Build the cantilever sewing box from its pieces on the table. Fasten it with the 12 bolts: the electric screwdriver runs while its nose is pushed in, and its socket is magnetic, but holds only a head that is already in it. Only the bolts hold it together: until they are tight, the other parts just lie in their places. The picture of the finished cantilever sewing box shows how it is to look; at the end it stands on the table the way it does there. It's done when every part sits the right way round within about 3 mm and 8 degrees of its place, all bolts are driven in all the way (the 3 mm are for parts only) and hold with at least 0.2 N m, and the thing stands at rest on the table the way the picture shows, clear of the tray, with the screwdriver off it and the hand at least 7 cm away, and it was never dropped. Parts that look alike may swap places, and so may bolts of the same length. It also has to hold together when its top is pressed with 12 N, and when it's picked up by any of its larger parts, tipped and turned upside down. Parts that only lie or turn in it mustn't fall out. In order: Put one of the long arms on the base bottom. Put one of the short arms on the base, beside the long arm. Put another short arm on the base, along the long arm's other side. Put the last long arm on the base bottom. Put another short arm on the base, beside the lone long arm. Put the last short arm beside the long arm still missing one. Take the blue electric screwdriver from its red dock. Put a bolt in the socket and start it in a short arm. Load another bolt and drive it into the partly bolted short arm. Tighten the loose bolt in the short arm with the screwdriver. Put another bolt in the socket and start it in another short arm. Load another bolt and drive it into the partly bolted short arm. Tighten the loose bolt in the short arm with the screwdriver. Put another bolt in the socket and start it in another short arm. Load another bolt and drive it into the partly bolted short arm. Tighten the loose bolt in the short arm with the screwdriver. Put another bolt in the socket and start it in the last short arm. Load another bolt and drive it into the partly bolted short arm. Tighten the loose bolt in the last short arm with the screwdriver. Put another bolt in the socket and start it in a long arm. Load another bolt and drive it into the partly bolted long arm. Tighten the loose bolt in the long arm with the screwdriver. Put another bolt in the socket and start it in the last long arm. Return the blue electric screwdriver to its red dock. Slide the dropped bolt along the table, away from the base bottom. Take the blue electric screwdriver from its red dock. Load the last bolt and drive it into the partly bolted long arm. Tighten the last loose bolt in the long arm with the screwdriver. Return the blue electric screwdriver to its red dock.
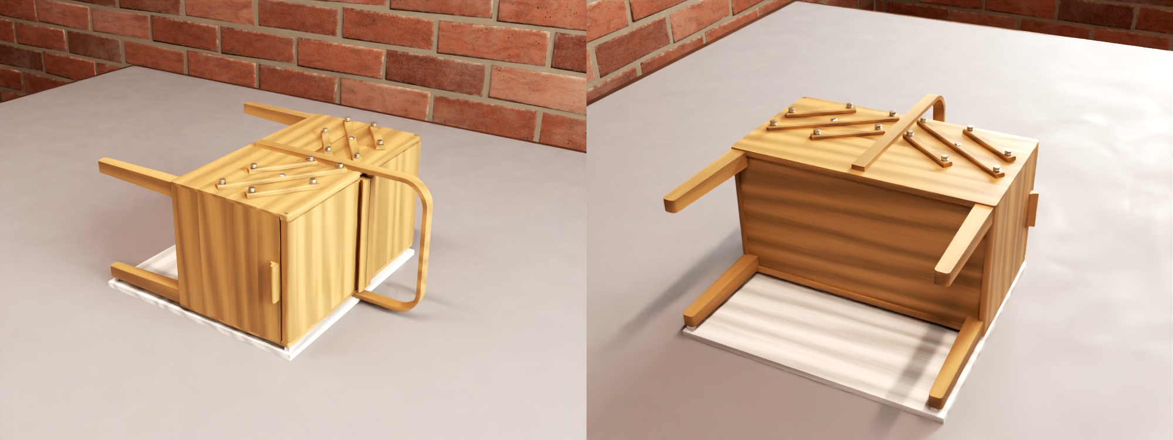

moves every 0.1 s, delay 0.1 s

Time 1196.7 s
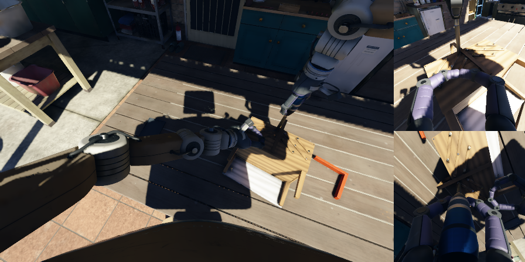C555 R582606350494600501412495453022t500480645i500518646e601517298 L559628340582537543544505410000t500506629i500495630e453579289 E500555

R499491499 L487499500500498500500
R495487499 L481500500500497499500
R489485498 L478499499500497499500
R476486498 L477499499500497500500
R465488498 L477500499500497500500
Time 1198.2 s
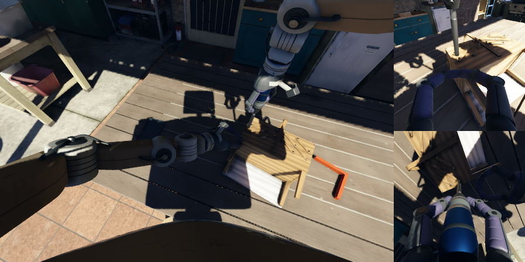C555 R553602349493600501412494452022t500479645i500518646e583515303 L538629341577537552554505416000t500506629i500495630e433584289 E500555

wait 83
R499498498
R500499497
R500500496
R500500495
R500501495
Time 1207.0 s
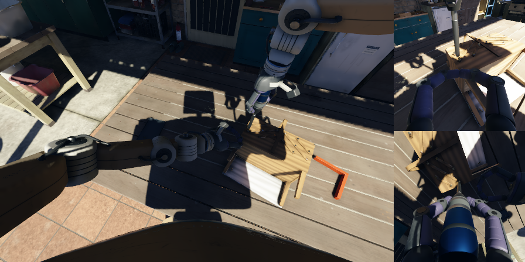C555 R553603349493600501413494452022t500479645i500518646e584516303 L538629341577537551554505416000t500506629i500495630e433584289 E500555

R501501496
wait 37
R499498498
hold
hold
hold
hold
hold
hold
hold
hold
hold
hold
hold
hold
hold
hold
hold
hold
R499498499
R499499499
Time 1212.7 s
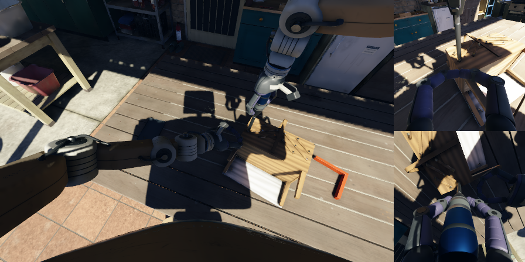C555 R553604348493600501413494452022t500479645i500518646e585516303 L538629341577537551554505416000t500506629i500495630e433584289 E500555

R500500499
R500501499
R499501499
R499502499
R499503498
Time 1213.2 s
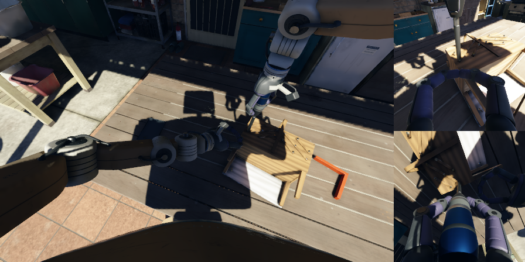C555 R553605349493600501412494452022t500480645i500518646e585517304 L538629341577537552554505416000t500506629i500495630e433584289 E500555

R500503498
R500503498
R500503499
R499503499
hold
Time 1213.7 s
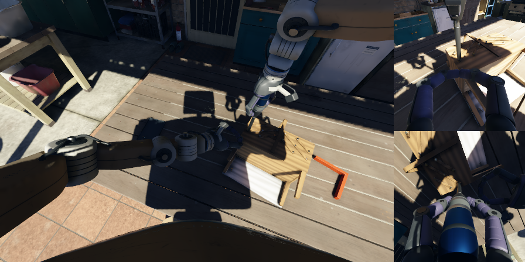C555 R554606349493600501413494452022t500480645i500519646e585518304 L538629341577537551554505416000t500506629i500495630e433584290 E500555

R499502499
R499503498
R499504498
hold
hold
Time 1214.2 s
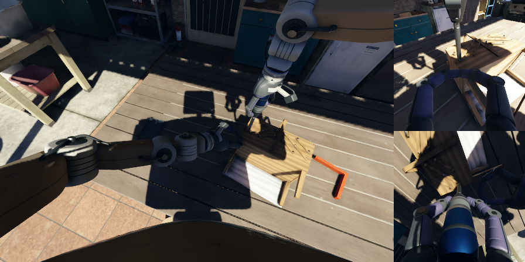C555 R553606349493600501412495452022t500480645i500518646e584518304 L538629341577537552554505416000t500506629i500495630e433584290 E500555

hold
hold
hold
hold
hold
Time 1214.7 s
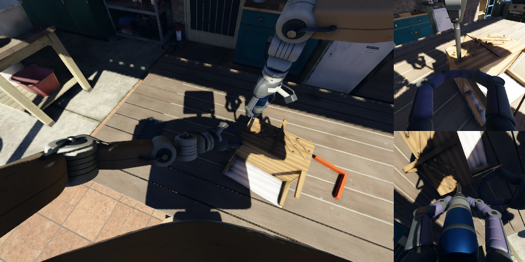C555 R553607349493600501412495452022t500480645i500518646e584518304 L538629341577537551554505416000t500506629i500495630e433584290 E500555

hold
hold
hold
hold
hold
